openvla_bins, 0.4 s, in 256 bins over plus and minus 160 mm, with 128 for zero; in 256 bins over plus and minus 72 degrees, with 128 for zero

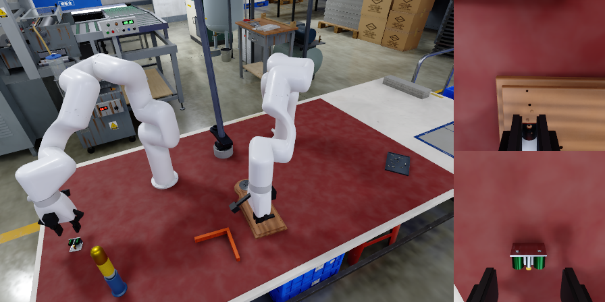R -570 274 963, 6 80 60, 98 -16 11, 53. L 115 235 975, 4 80 60, -33 -55 76, 11. Camera 858, -6 -80 -60

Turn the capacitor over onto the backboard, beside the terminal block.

127 130 128 128 128 128 151 129 137 134 129 129 129 0
